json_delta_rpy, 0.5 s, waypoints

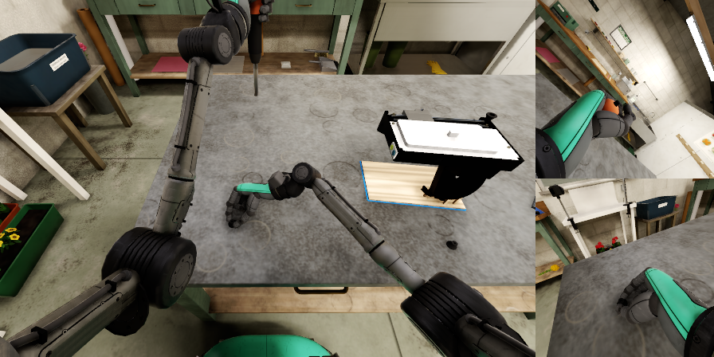R 430 82 14, -53 48 -70, 67 74 1, 3, tips 15 34 124, 16 59 125, 7 44 65, -10 41 58, -22 41 52. L 681 -40 439, 45 -89 8, -89 -46 -9, 0, tips 36 -63 103, 20 -36 70, 5 -35 70, -9 -32 64, -22 -32 60. Base. Camera 137 -1 531, 64 -1 -77, -1 -100 0

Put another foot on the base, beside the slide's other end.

{"right": {"position": {"x": 0.6, "y": 1.1, "z": 6.9}, "rotation": {"roll": -4.4, "pitch": -5.2, "yaw": 0.2}, "grip": 0.00, "thumb": {"thumb_x": -0.1, "thumb_y": 7.2, "thumb_z": -2.0}, "index": {"index_x": 1.0, "index_y": -6.7, "index_z": -2.0}, "middle": {"middle_x": 0.0, "middle_y": 0.1, "middle_z": 0.0}, "ring": {"ring_x": 0.2, "ring_y": 1.3, "ring_z": -0.4}, "little": {"little_x": 0.3, "little_y": 0.4, "little_z": -0.5}}, "left": {"position": {"x": 0.1, "y": -0.1, "z": -0.1}, "rotation": {"roll": 0.3, "pitch": 0.1, "yaw": 0.0}, "thumb": {"thumb_x": -1.4, "thumb_y": -1.6, "thumb_z": -0.6}, "index": {"index_x": 1.2, "index_y": -9.0, "index_z": -15.9}, "middle": {"middle_x": 1.0, "middle_y": -7.9, "middle_z": -12.1}, "ring": {"ring_x": -0.9, "ring_y": -13.0, "ring_z": -9.1}, "little": {"little_x": 0.2, "little_y": -8.8, "little_z": -9.3}}, "base": {"forward": 0.1, "left": 0.4, "turn_left": 0.0}}
